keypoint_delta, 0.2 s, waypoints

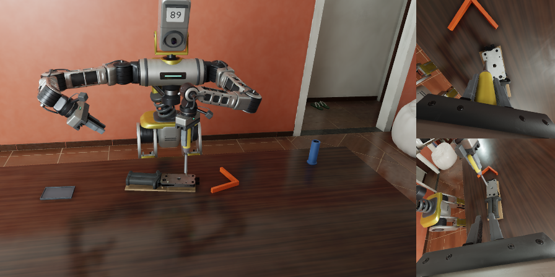R -367 551 1175, 70 66 27, 16 23 -96, 16. L -54 632 1259, -2 100 1, -48 0 -88, 31. Base. Camera 823, 2 44 90, 100 -5 0

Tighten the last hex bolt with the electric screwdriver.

R500500500 L500507500505500508495500492
